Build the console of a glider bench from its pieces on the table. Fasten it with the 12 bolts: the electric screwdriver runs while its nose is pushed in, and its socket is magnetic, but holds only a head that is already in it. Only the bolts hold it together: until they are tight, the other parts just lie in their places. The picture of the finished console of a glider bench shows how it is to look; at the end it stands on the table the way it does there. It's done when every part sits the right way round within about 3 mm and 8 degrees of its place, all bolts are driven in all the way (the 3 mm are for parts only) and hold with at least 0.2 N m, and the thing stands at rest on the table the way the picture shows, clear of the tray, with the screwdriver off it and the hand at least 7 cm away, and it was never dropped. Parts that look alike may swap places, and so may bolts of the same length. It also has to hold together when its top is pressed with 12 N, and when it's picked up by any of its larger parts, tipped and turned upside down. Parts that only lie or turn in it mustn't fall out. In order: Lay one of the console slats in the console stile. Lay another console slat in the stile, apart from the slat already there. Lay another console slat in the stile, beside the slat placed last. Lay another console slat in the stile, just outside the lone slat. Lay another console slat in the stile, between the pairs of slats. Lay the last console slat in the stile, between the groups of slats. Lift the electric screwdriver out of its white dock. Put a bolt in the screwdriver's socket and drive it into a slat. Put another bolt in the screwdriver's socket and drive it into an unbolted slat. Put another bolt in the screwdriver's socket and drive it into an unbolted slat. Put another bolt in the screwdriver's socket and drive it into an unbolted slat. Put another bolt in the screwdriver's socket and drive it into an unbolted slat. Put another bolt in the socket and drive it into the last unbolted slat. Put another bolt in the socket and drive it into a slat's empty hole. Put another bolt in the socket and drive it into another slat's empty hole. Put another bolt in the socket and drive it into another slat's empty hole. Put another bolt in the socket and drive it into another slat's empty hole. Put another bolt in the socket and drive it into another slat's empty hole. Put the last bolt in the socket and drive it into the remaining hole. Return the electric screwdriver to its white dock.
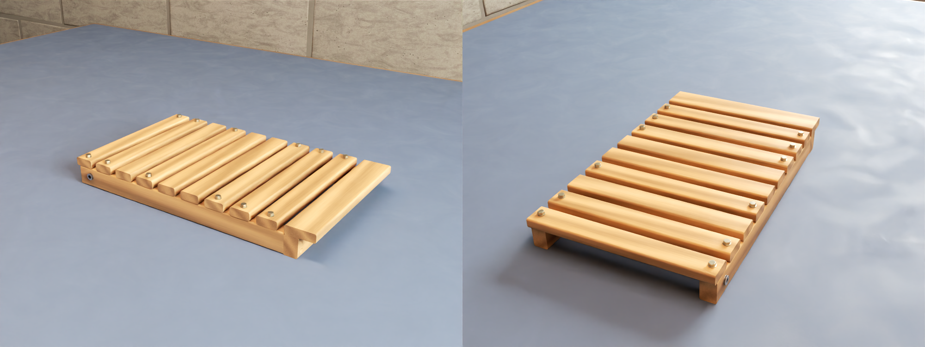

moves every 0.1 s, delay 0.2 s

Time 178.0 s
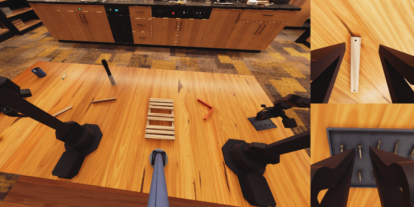C554 R674659336498600501598502520017 L305641337502600500440502580040

L515518508
L510509506501500502500
L507505505
L504502504
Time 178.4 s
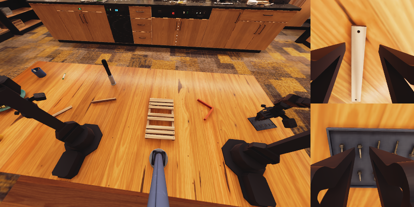C554 R674659336498600501598502520017 L312652341503600499440502580040

L503499504
L502498504
hold
hold
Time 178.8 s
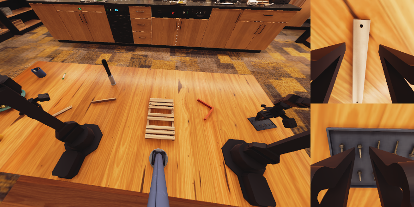C554 R674659336498600501598502520017 L314655342503600499440502580040

hold
hold
hold
hold
hold
L498495502
L497495501
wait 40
L499497503500500501491
L506503507
L512509512
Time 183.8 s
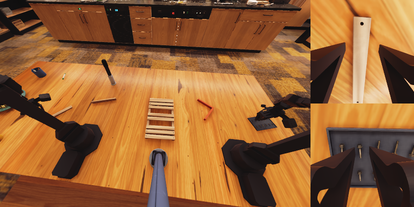C554 R674659336498600501598502520017 L314655343503600499440502580040

L515512514
L515512513500501500500
L513510511
L511508509
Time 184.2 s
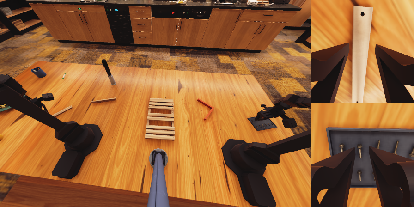C554 R674659336498600501598502520017 L317657345502600499440502580031

L509506508
L507504507
L505502505
L503501504
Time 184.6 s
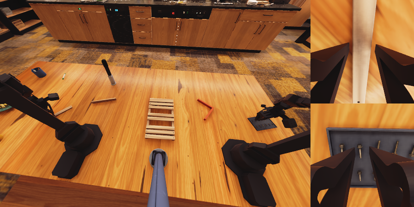C554 R674659336498600501598502520017 L321660348503600498441503580031

hold
L500499502500500501489
L499497502501499501500
L498495503
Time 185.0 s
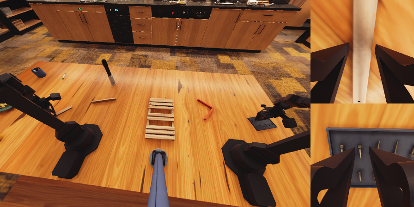C554 R674659336498600501598502520017 L322661349503600498441503580031

L498495503501500502496
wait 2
L497491503
L496481503502500502500
L495469504502500503500
L494456505
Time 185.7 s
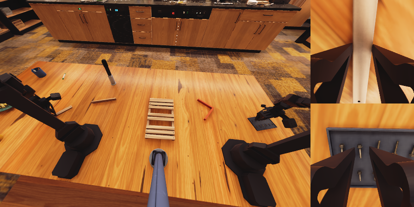C554 R674659336498600501598502520017 L322661349503600498440503580022

L497453514502501503500
L505461530501503502500
L515471547501506501500
L523477560501508502500
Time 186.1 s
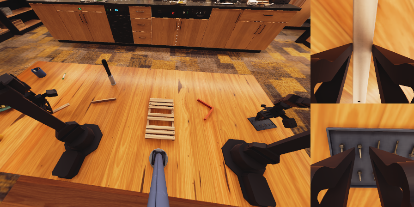C554 R674659336498600501598502520017 L323652350503600498440503580022

L529481564502509502500
L533483563501509502500
L536483560502509501500
L540483558502509501500
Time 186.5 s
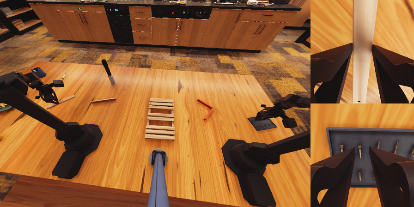C554 R674659336498600501598502520017 L330646367502600498447503584022

L543483556502508502500
L548483553503508502500
L552482549504508502500
L553479544505508502500
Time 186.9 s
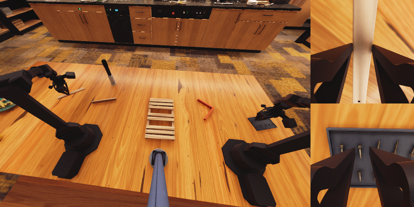C554 R674659336498600501598502520017 L343642384501600498454502589022

L554475540505508502500
L556471535506507502500
L558468531507507501500
L560466528508507501500
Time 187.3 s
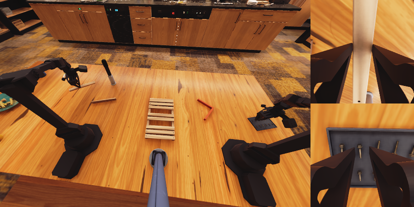C554 R674659336498600501598502520017 L361637397499600501462499592022

L562464526509508500500
L565463523509508500500
L567465520508507499500
L569469516507507499500
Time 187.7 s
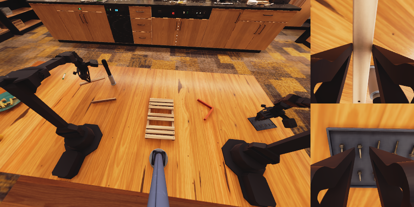C554 R674659336498600501598502520017 L380631405499600506469494595022

L569476512505507498500
L570485509503507499500
L570493506500507499500
L571498502499507499500
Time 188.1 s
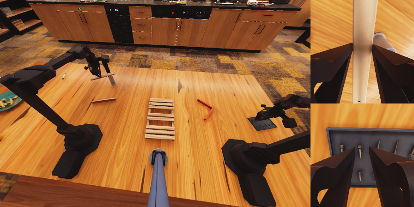C554 R674659336498600501598502520017 L401624409501599510476490597022

L571502498498507500500
L570506494498507500500
L569510490497507500500
L567512487497507501500
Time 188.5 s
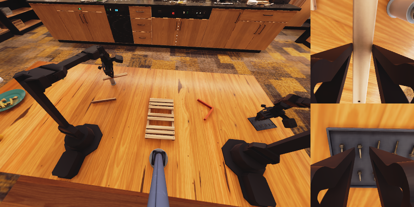C554 R674659336498600501598502520017 L423626409502600507483493598022

L566513484497507501500
L566513481497506501500
L567511478498507501500
L566507474499506501500
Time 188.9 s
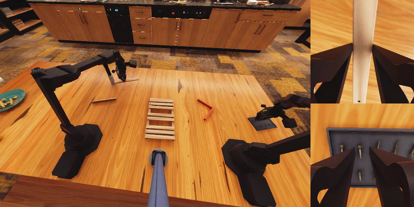C554 R674659336498600501598502520017 L444632404500600502490498600022

L565503470500507500500
L562499466500507500500
L559497463501507499500
L557496461501506499500
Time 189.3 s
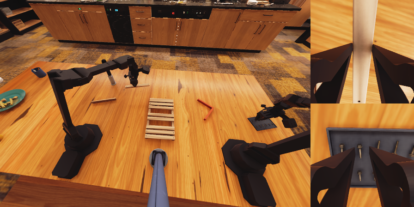C554 R674659336498600501598502520017 L464637395498600499497501600022

L555494458501506499500
L554493455501506499500
L552492452501507498500
L550493449502507498500
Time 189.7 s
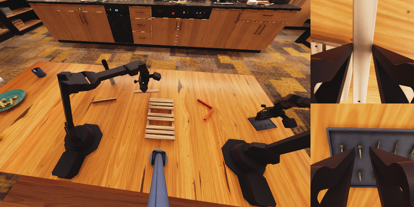C554 R674659336498600501598502520017 L481638382497600498504502600022

L548494447501506498500
L545496445501506498500
L540501448501506498500
L532510455501505499500
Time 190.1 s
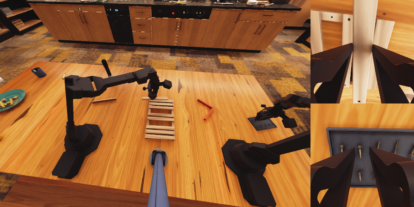C554 R674659336498600501598502520017 L496638365497600499510501599022

L522517468
L513520486501502498500
L504520499
L500518505
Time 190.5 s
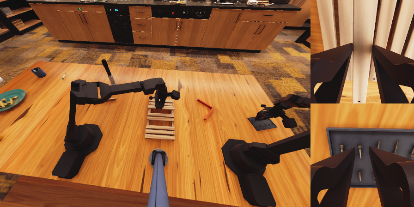C554 R674659336498600501598502520017 L505643351497600499516501599022

L499514506
L499509505
L500505503500500499500
L500502503
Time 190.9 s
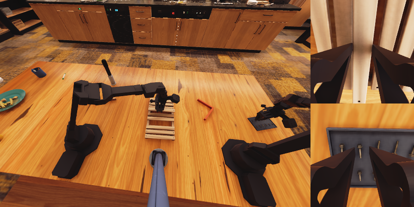C554 R674659336498600501598502520017 L505649351497600500516501599022

hold
hold
L502495502
L504491501501500497500
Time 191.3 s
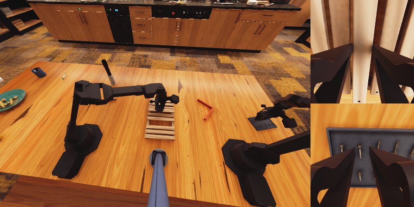C554 R674659336498600501598502520017 L505651352497600499516501599022

L505488501
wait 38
L503492502
L502499502500500498500
L502503503
L501505503
L500504503
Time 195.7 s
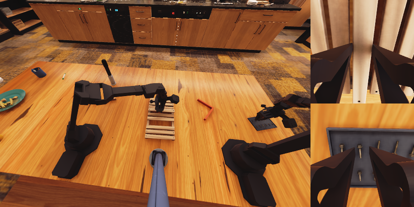C554 R674659336498600501598502520017 L505651352497600499516501599022

L500501503
L500499502500500499500
L501498502500500499514
L502495501
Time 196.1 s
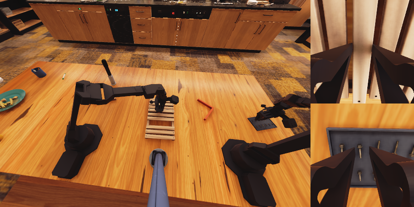C554 R674659336498600501598502520017 L505653352497600499516501599022

L503490501501500497500
L504487502501500497493
hold
L504479502
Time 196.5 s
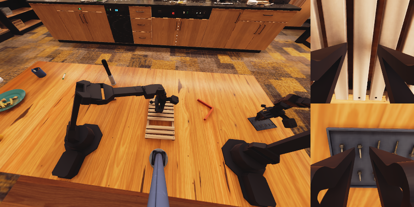C554 R674659336498600501598502520017 L505654352497600499516501599036

L505467501502500495500
L506453501
L506440501
L498435507
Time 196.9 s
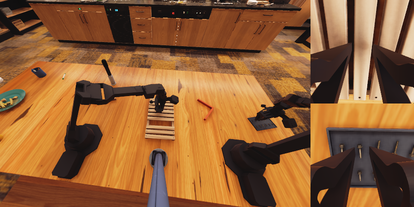C554 R674659336498600501598502520017 L505653352496600499516502599025

L486440517502499496500
L472450531501498496500
L461459545502496496500
L452467550502495496500
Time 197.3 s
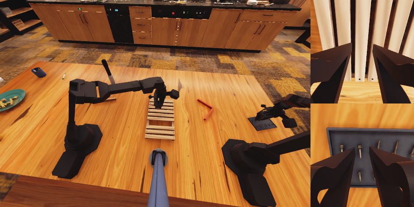C554 R674659336498600501598502520017 L503640354497600499517502599025

L446474547502495497500
L445477543502496497500
L443478541502496497507
L441479539502496497500
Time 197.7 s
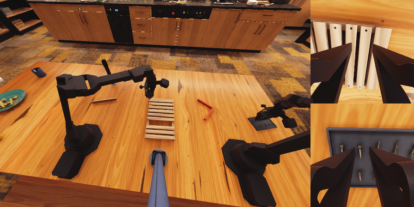C554 R674659336498600501598502520017 L488634369497600499513502599025

L438480535502495497500
L436482531
L435484526503496497500
L435486523503496497500
